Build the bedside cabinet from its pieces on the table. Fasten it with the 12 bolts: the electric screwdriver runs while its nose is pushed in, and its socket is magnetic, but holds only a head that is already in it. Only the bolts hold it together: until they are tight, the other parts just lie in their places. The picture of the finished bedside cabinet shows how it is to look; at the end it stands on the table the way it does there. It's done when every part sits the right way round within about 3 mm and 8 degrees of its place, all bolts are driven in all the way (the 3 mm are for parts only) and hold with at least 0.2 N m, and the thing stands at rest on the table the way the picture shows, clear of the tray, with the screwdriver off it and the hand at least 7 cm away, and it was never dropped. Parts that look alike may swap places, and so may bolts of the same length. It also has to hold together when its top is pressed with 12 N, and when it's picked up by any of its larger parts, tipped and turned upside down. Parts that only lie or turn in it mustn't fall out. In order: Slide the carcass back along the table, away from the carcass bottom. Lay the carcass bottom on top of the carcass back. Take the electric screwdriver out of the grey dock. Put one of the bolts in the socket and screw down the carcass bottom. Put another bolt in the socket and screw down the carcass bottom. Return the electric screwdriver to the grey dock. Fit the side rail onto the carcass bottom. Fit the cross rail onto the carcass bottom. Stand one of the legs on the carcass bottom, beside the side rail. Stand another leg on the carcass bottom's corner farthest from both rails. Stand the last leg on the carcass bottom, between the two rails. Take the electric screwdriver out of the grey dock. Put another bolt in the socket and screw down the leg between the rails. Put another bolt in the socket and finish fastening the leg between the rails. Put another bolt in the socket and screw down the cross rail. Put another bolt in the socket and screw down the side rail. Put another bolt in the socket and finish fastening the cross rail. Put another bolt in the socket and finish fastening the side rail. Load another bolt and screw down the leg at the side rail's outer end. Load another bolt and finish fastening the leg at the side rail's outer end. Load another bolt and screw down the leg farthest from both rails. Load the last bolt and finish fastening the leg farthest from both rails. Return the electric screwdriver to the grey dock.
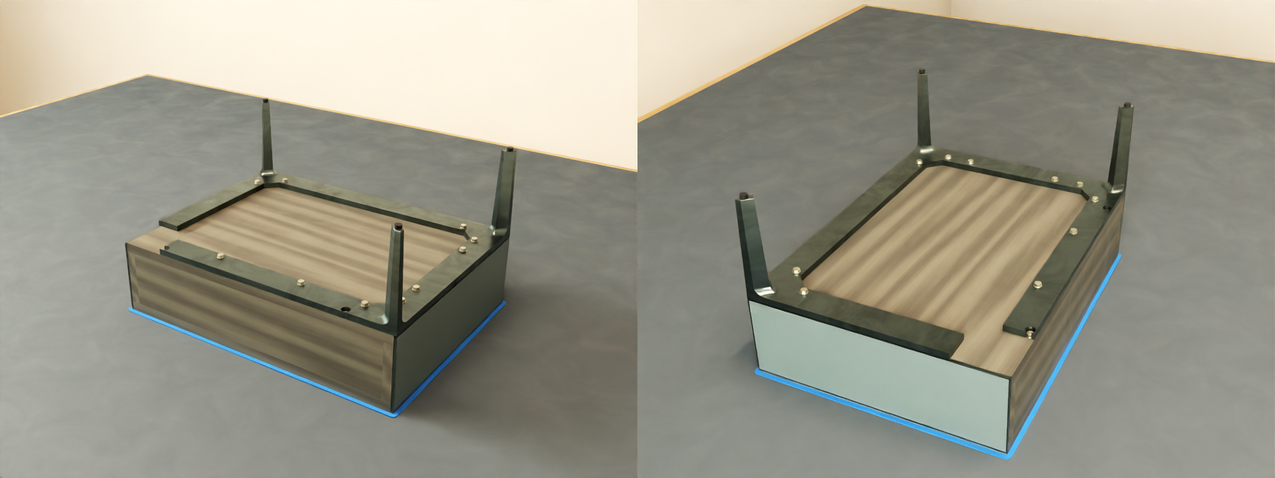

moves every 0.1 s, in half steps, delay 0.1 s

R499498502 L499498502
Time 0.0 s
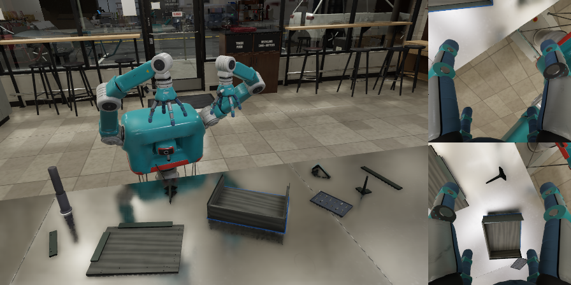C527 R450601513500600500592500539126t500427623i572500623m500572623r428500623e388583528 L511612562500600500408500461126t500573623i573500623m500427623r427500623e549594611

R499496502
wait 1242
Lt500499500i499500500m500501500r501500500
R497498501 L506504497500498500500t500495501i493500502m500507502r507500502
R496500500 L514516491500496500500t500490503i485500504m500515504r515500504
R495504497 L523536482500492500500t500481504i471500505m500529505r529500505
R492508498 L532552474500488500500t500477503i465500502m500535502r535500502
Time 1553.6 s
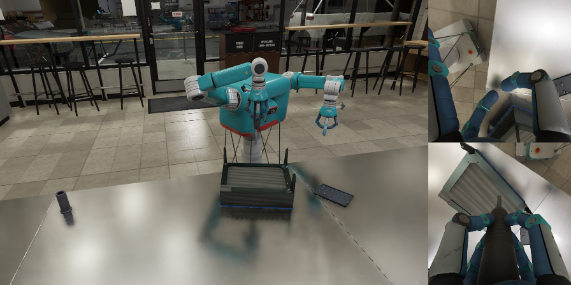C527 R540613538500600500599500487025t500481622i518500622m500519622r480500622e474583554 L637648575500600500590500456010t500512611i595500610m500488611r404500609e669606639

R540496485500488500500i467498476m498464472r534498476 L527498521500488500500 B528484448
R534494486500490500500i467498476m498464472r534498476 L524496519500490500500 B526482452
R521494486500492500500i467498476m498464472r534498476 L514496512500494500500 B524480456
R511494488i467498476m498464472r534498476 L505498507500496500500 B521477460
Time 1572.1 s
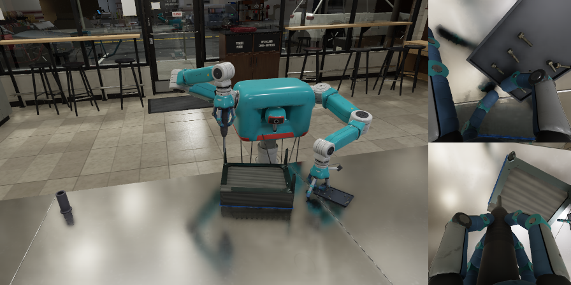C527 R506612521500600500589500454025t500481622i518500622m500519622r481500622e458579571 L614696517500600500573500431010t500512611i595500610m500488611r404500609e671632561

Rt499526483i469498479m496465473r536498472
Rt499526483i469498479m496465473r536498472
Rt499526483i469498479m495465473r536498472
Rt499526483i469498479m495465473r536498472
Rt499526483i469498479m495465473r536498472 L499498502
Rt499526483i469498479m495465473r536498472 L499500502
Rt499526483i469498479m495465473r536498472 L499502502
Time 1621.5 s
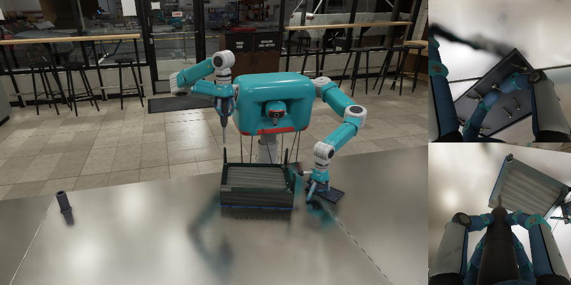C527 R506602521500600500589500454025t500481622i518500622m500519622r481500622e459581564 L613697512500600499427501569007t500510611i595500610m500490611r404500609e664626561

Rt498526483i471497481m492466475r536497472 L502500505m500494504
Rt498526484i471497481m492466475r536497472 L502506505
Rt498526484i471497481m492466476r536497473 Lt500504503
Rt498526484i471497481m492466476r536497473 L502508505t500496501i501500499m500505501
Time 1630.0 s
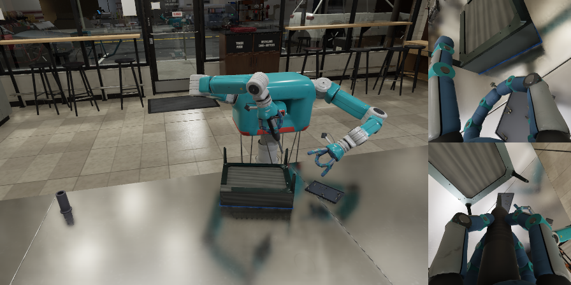C527 R559617511538591517590459514025t500481622i518500622m500519622r481500622e482579548 L611666521417554485482499598000t500504610i578500621m500494611r425500622e701637584

R574518489501472480500t498526484i472497481m492466475r536497472 L498490504496506507500
R573518486501472480500t498526484i472497481m492466475r536497472
R572518483500474482500t498526484i472497481m492466475r536497472
R569518484500476482500t498526484i472497481m492466475r536497472
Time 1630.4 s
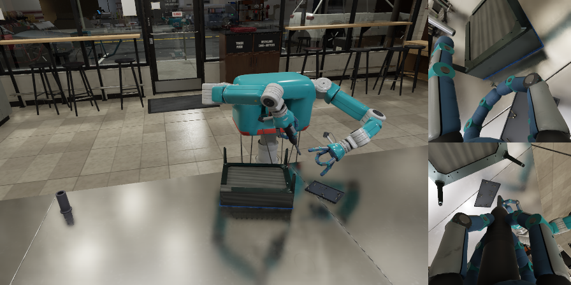C527 R578623507547583529577445534025t500481622i518500622m500519622r481500622e500588540 L611664521414550487485501599000t500504610i578500621m500494611r425500622e701640586

R557514489500480487500t498526484i472497481m492466475r536497472
R538506493500486491500t498526484i472497481m492466475r537497472e546512494
R519500499498492495500t498526484i472497481m492466475r537497472
R506496501499498497500t498526484i472497481m492466475r536497472
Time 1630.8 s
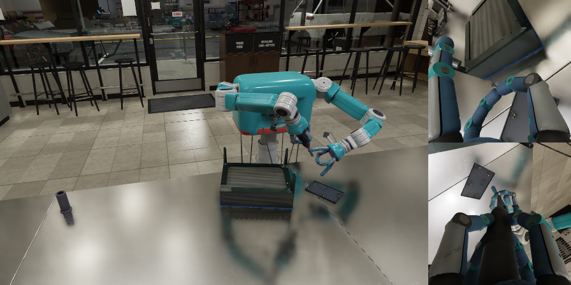C527 R587625505549580535568440541025t500481622i518500622m500519622r481500622e510592538 L611664521414550487485501599000t500504610i578500621m500494611r425500622e701640586

Rt498526484i472497481m492466475r536497473
Rt498526484i472497481m492467475r536497473
Rt498526484i472497481m492467475r536497473
R498494504t498526484i472497481m492467476r536497473
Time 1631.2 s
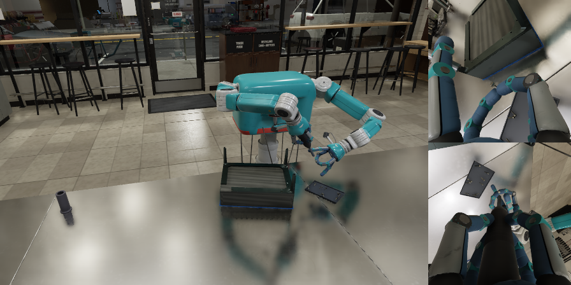C527 R587626505550579535568439542025t500481622i518500622m500519622r481500622e511592538 L611665521414550487485500599000t500504610i578500621m500494611r425500622e701640586

Rt498526484i472497481m492467476r536497473
Rt498526484i472497481m492466476r536497473
Rt498526484i472497481m492466476r536497473
Rt498526484i472497481m492466476r536497473
Rt498526484i472497481m492467476r536497473
Rt498526484i472497481m492467476r536497473
Rt498526484i472497481m492467476r536497473
Rt498526484i472497481m492466476r536497473
Rt498526484i471497481m492467476r536497473
Rt498526484i471497481m492467476r536497473
Rt498526484i472497481m492467476r536497473
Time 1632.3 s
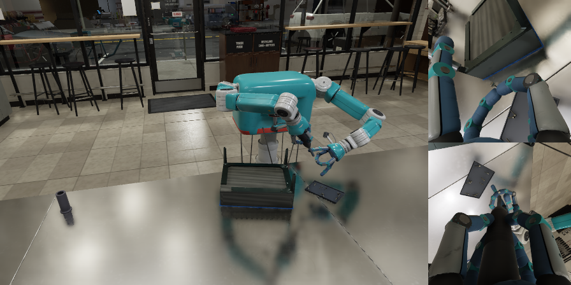C527 R587626505550579535568439542025t500481622i518500622m500519622r481500622e511592538 L611665521414550487485500599000t500504610i578500621m500494611r425500622e701640586

Rt498526484i472497481m492467476r536497473
Rt498526484i472497481m492467476r536497473
Rt498526484i471497481m492467476r536497473
Rt498526484i471497481m492467476r536497473
Rt498526484i471497481m492467476r536497473
Rt498526484i472497481m492467476r536497473
Rt498526484i472497481m492467476r536497473
Rt498526484i471497481m492467476r536497473
Rt498526484i471497481m492467476r536497473
Rt498526484i471497481m492467476r536497473
Rt498526484i471497481m492467476r536497473
Rt498526484i471497481m492467476r536497473
Rt498526484i471497481m492467476r536497473
Rt498526484i471497481m492467476r536497473
Rt498526484i471497481m492467476r536497473
Rt498526484i471497481m492467476r536497473
Rt498526484i471497481m492467476r536497473
Rt498526484i471497481m492467476r536497473
Rt498526484i471497481m492467476r536497473
Rt498526484i471497481m492467476r536497473
Rt498526484i471497481m492467476r536497473
Rt498526484i471497481m492467476r536497473
Rt498526484i471497481m492467476r536497473
Rt498526484i471497481m492467476r536497473
Rt498526484i471497481m492467476r536497473
Rt498526484i471497481m492467476r536497473
Rt498526484i471497481m492467476r536497473
Rt498526484i471497481m492467476r536497473
Rt498526484i471497481m492467476r536497473
Rt498526484i471497481m492467476r536497473
Rt498526484i471497481m492467476r536497473
Rt498526484i471497481m492467476r536497473
Rt498526484i471497481m492467476r536497473
Rt498526484i471497481m492467476r536497473
Rt498526484i471497481m492467476r536497473
Rt498526484i471497481m492467476r536497473
Rt498526484i471497481m492467476r536497473
Rt498526484i471497481m492467476r536497473
Rt498526484i471497481m492467476r536497473
Rt498526484i471497481m492467476r536497473
Rt498526484i471497481m492467476r536497473
Rt498526484i471497481m492467476r536497473
Rt498526484i471497481m492467476r536497473
Rt498526484i471497481m492467476r536497473
Rt498526484i471497481m492467476r536497473
Rt498526484i471497481m492467476r536497473
Rt498526484i471497481m492467476r536497473
Rt498526484i471497481m492467476r536497473
Rt498526484i471497481m492467476r536497473
Rt498526484i471497481m492467476r536497473
R501498503498498499500t498526484i471497481m492467476r536497473
R504500505496494495500t498526484i471497481m492467476r536497473
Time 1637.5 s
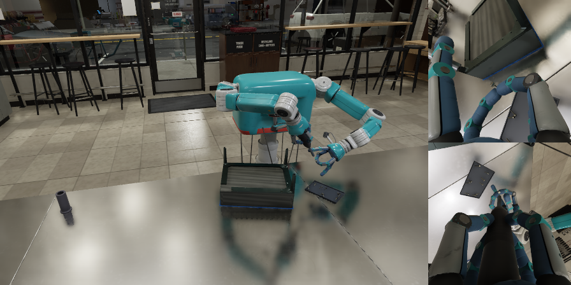C527 R587626505550580535567439542025t500481622i518500622m500519622r481500622e511592538 L611664521414550487485500599000t500504610i578500621m500494611r425500622e701640586

R506502505492486494500t498526484i471497481m492467476r536497473
R508506506489480492500t498526484i471497481m492467476r536497473
R510510507485478490500t498526484i471497481m492467476r536497473
R511510510485478490500t498526484i471497481m492467476r536497473
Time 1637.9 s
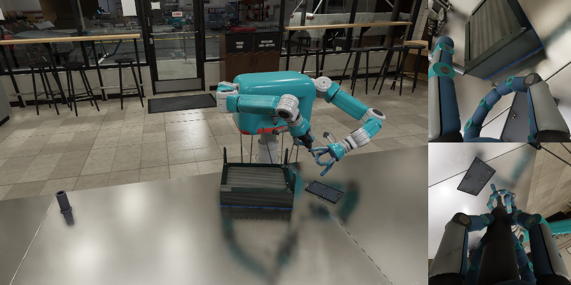C527 R590628506550579535557440555025t500481622i518500622m500519622r481500622e511595537 L611665521414550487485500599000t500504610i578500621m500494611r425500622e701640586

R507506508489482492500t498526484i471497481m492467476r536497473
R506502505494488495500t498526484i471497481m492467476r536497473
R503498504496494498500t498526484i471497481m492467476r536497473
R499496502498498499500t498526484i471497481m492467476r536497473
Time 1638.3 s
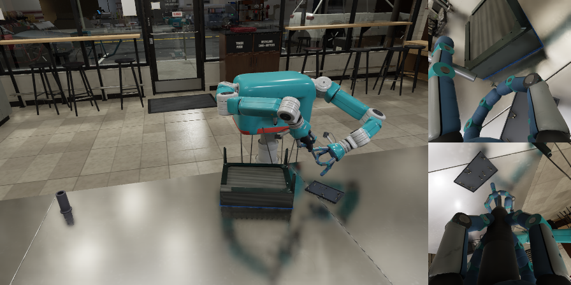C527 R591630507550579536549441564025t500481622i518500622m500519622r481500622e512596537 L611665521414550487485500599000t500504610i578500621m500494611r425500622e701640586

R499494502t498526484i471497481m492467476r536497473
Rt498526484i471497481m492467476r536497473
Rt498526484i471497481m492467476r536497473
Rt498526484i471497481m492467476r536497473
Rt498526484i471497481m492467476r536497473
Rt498526484i471497481m492467476r536497473
Rt498526484i471497481m492467476r536497473
Rt498526484i471497481m492467476r536497473
Rt498526484i471497481m492467476r536497473
Rt498526484i471497481m492467476r536497473
Rt498526484i471497481m492467476r536497473
Rt498526484i471497481m492467476r536497473
Rt498526484i471497481m492467476r536497473
Rt498526484i471497481m492467476r536497473
Rt498526484i471497481m492467476r536497473
Rt498526484i471497481m492467476r536497473
Rt498526484i471497481m492467476r536497473
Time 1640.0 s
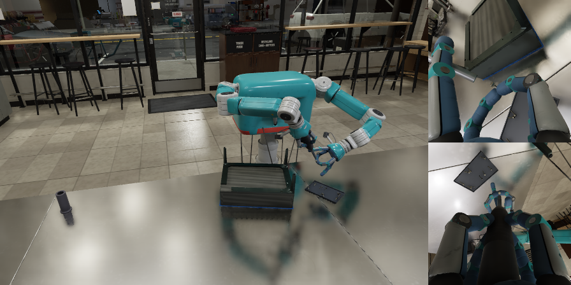C527 R591630507550579535548441564025t500481622i518500622m500519622r481500622e512596537 L611665521414550487485500599000t500504610i578500621m500494611r425500622e701640586

Rt498526484i471496481m492467476r536497473
Rt498526484i471496481m492467476r536497473
Rt498526484i471496481m492467476r536497473
Rt498526484i471496481m492467476r536497473
Rt498526484i471496481m492467476r536497473
Rt498526484i471496481m492467476r536497473
Rt498526484i471496481m492467476r536497473
Rt498526484i471496481m492467476r536497473
Rt498526484i471496481m492467476r536497473
Rt498526484i471496481m492467476r536497473
Rt498526484i471496481m492467476r536497473
Rt498526484i471496481m492467476r536497473
Rt498526484i471496481m492467476r536497473
Rt498526484i471496481m492467476r536497473
Rt498526484i471496481m492467476r536497473
Rt498526484i471496481m492467476r536497473
Rt498526484i471496481m492467476r536497473
Rt498526484i471496481m492467476r536497473
Rt498526484i471496481m492467476r536497473
Rt498526484i471496481m492467476r536497473
Rt498526484i471496481m492467476r536497473
Rt498526484i471496481m492467476r536497473
Rt498526484i471496481m492467476r536497473
Rt498526484i471496481m492467476r536497473
Rt498526484i471496481m492467476r536497473
Rt498526484i471496481m492467476r536497473
Rt498526484i471496481m492467476r536497473
Rt498526484i471496481m492467476r536497473
Rt498526484i471496481m492467476r536497473
Rt498526484i471496481m492467476r536497473
Rt498526484i471496481m492467476r536497473
Rt498526484i471496481m492467476r536497473
Rt498526484i471496481m492467476r536497473
Rt498526484i471496481m492467476r536497473
Rt498526484i471496481m492467476r536497473 L502492501504500502500
Rt498526484i471496481m492467476r536497473 L502484501508500502500
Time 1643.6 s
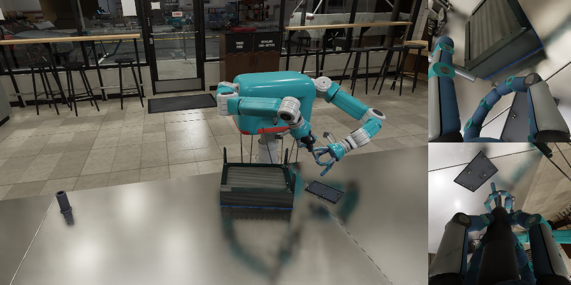C527 R591630507550579535548441564025t500481622i518500622m500519622r481500622e512596537 L611664521414550487485500599000t500504610i578500621m500494611r425500622e701640586

Rt498526484i471496481m492467476r536497473 L497482501509500500500
Rt498526484i471496481m492467476r536497473 L493484501509502500500
Rt498526484i471496481m492467476r536497473 L491488500508502502500
Rt498526484i471496481m492467476r536497473 L495488497506502501500
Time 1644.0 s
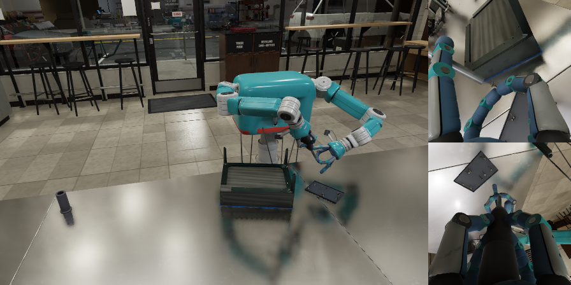C527 R591630507550579535548441564025t500481622i518500622m500519622r481500622e512596537 L610661521414550492486492599000t500504610i578500621m500494611r425500622e699638584

Rt498526484i471496481m492467476r536497473 L496490498504502500500
Rt498526484i471496481m492467476r536497473 L496490500
Rt498526484i471496481m492467476r536497473
Rt498526484i471496481m492467476r536497473 L497496501
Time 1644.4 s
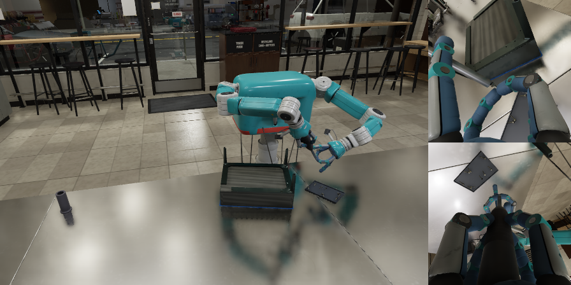C527 R591630507550579535548441564025t500481622i518500622m500519622r481500622e512596537 L610660520413550493487490599000t500504610i578500621m500494611r425500622e698637582

Rt498526484i471496481m492467476r536497473 L497496501
Rt498526484i471496481m492467476r536497473 L498496499
Rt498526484i471496481m492467476r536497473 L500494500498494499500
Rt498526484i471496480m492467476r536497472 L501494503496488495500
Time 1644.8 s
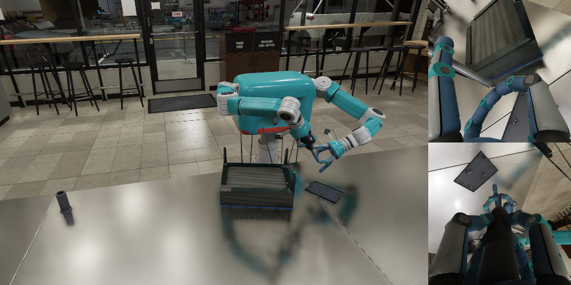C527 R591630507550579535548441564025t500481622i518500622m500519622r481500622e512596537 L609660520414550492485491598000t500504610i578500621m500494611r425500622e698637582

Rt498526484i471496481m492467476r536497473 L501494503494486495500
Rt498526484i471496481m492467476r536497473 L501494503492486494500
Rt498526483i471496480m492467476r536497473 L499496502497492496500
Rt498526484i471496481m492467476r536497473 L498496504504500500500
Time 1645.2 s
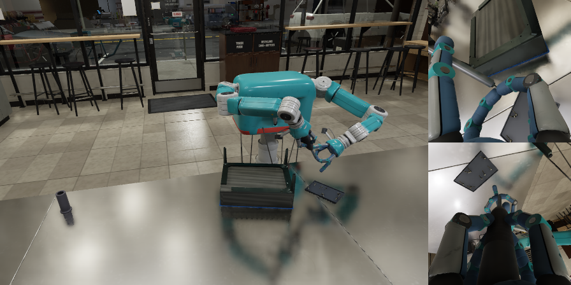C527 R591629507550579535548441564025t500481622i518500622m500519622r481500622e512596537 L610660520417553482476495597000t500504610i578500621m500494611r425500622e701635584

Rt498526484i471496480m492467476r536497473 L499496502508504502500
Rt498526483i471496480m492467476r536497472 L499496502505504503500
Rt498526484i471496481m492467476r536497473 L499496502504504502500
Rt498526484i471496481m492467476r536497473
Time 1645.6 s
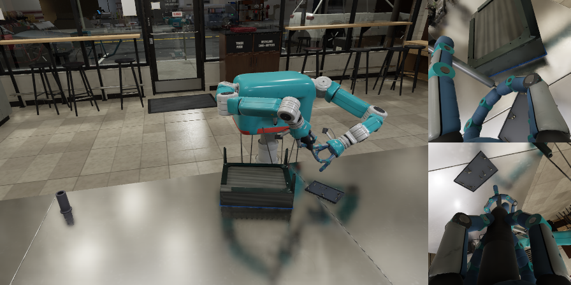C527 R591630507550579535548441564025t500481622i518500622m500519622r481500622e512596537 L610660520416552487479490597000t500504610i578500621m500494611r425500622e700635583

Rt498526484i471496480m492467476r536497473
Rt498526483i471496480m492467476r536497472
Rt498526483i471496480m492467476r536497472
Rt498526484i471496481m492467476r536497473
Rt498526484i471496480m492467476r536497473
Rt498526484i471496480m492467476r536497473
Rt498526483i471496480m492467476r536497472
Rt498526483i471496480m492467476r536497472
Rt498526484i471496480m492467476r536497473
Rt498526484i471496480m492467476r536497473
Rt498526484i471496480m492467476r536497473
Rt498526483i471496480m492467476r536497472
Rt498526483i471496480m492467476r536497472
Rt498526484i471496480m492467476r536497473
Rt498526484i471496480m492467476r536497473
Rt498526484i471496480m492467476r536497473
Rt498526483i471496480m492467476r536497472
Rt498526483i471496480m492467476r536497472
Rt498526484i471496480m492467476r536497473
Rt498526484i471496480m492467476r536497473
Rt498526484i471496480m492467476r536497473
Rt498526484i471496480m492467476r536497473
Rt498526483i471496480m492467476r536497472
Rt498526483i471496480m492467476r536497472
Rt498526484i471496480m492467476r536497473
Rt498526484i471496480m492467476r536497473
Rt498526484i471496480m492467476r536497473
Rt498526484i471496480m492467476r536497473
Rt498526483i471496480m492467476r536497472
Rt498526483i471496480m492467476r536497472
Rt498526484i471496480m492467476r536497473
Rt498526484i471496480m492467476r536497473
Rt498526484i471496480m492467476r536497473
Rt498526484i471496480m492467476r536497473 L499498502t500498499m500503498
Rt498526483i471496480m492467476r536497472 Lt500501500m500499500
Rt498526484i471496480m492467476r536497473 Lt500502500m500498500
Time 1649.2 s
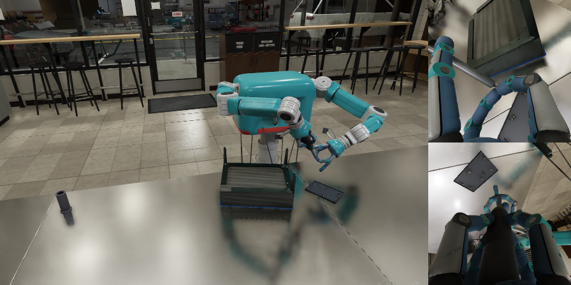C527 R591630507550579535548441564025t500481622i518500622m500519622r481500622e512596537 L609660520416552487479490597000t500504611i578500621m500494611r425500622e700635583

Rt498526484i471496480m492467476r536497473 Lt500503500m500497500
R498494504t498525484i471496480m492467476r536497473 Lt500504500m500495500
Rt498526484i471496480m492467476r536497473 Lt500507500i506500497m500494500r493500497
Rt498526484i471496480m492467476r536497473 Li510500494r488500494
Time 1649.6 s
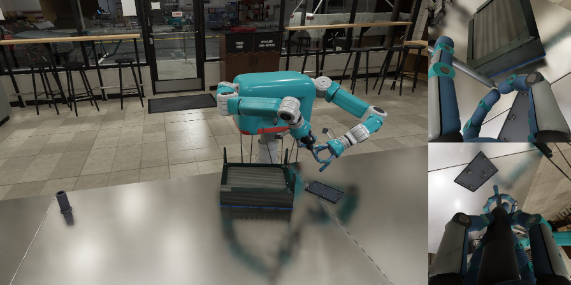C527 R591629507550579535548441565025t500481622i518500622m500519622r481500622e511596537 L609660520416552487479490597005t500508611i578500621m500490610r424500622e700635583

Rt498526484i471496480m492467476r536497473 Li512500492m500497501r486500491
Rt498526484i471496480m492467476r536497473 Lr487500491
Rt498526484i471496480m492467476r536497473 Li508500493r490500492
Rt498526484i471496480m492467476r536497473 L499496502497500501500i509500493
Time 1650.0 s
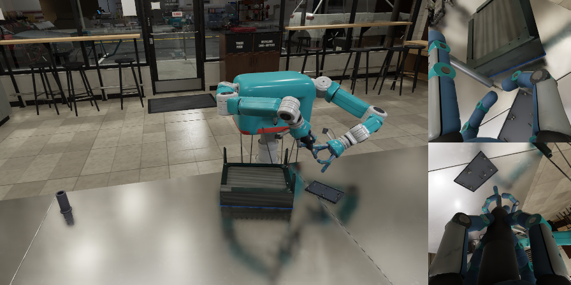C527 R591629507550579535548441564025t500481622i518500622m500519622r481500622e511596537 L609660520416552487479490597013t500513611i587500616m500487611r409500613e700635583

Rt498526484i471496480m492467476r536497473 L499496502495502502500t500501501i509500492r497500497
Rt498526484i471496480m492467476r536497473 L501496503493504501500i509500492r497500497
Rt498526484i471496480m492467476r536497473 L501498503493504501500r498500498
Rt498526484i471496480m492467476r536497473 L499500502495504502500i504500496
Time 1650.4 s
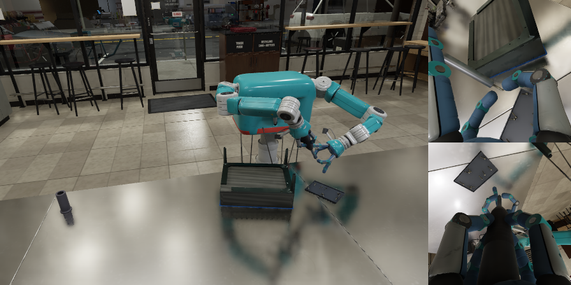C527 R591630507550579535548441564025t500481622i518500622m500519622r481500622e511596537 L609660520415551487481494598014t500514611i593500611m500487611r407500611e700636583

R499494502t498526484i471496480m492467476r536497473 L501500503497502501500
R496490500t498526484i471496480m492467476r536497473 L503500504r498500498
R494486499t498526484i471496480m492467476r536497473 L504502505
R494484499t498526484i471496480m492467476r536497473 L504504505r498500498
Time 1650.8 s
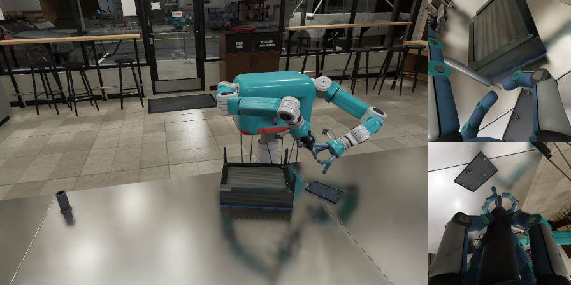C527 R591629507550579535548441564025t500481622i518500622m500519622r481500622e511596537 L610660520415551487483496598014t500514611i593500611m500487611r408500612e700637584

R491484500t498526484i471496480m492467476r536497473 L506506505r498500498
R488478496t498526484i471496480m492467476r536497473 L508508506501498498500r498500498
R486472493t498526484i471496480m492467476r536497473 L510512507502498496500t500499500
R479468489495500506500t498526484i471496480m492467476r536497473 L517516502510492489500
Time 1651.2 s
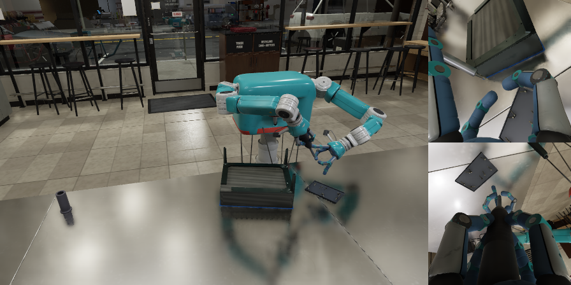C527 R589626506550579535548441564025t500481622i518500622m500519622r481500622e511595537 L611662521415551487482495598014t500514611i593500611m500487611r409500613e701638585

R473466483486500518500t498526484i471496480m492467476r536497473 L523518490523480478500i503500497m500501500r494500495
R465462480483500525500t498526484i471496480m492467476r536497473 L527518483530472468500r496500497
R461458480481500528500t498526484i471496480m492467476r536497473e516446513 L531524484536470462500t500499500r494500495
R457458478478500529500t498526484i471496480m492467476r536497473 L532528485538468461500m500501500r497500497
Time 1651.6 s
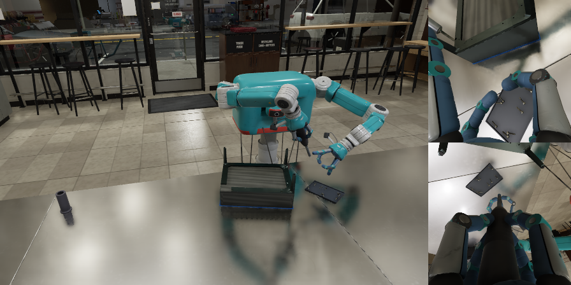C527 R582619501538588527556455570025t500481622i518500622m500519622r481500622e514585539 L617668518428568485465483592012t500513611i593500612m500487611r407500611e701628581

R458458476477500531500t498526483i471496480m492467476r536497472 L531530484538466461500
R460466473479500532500t498526483i471496480m492467476r536497472 L532532483535462459500t500499500m500501500r499500499
R460476468478500529500t498526484i471496480m492467476r536497473 L534530482526458459500
R466504475479500527500t498526484i471496480m492467476r536497473 L534530482519456458500t500498499i503500497m500503498
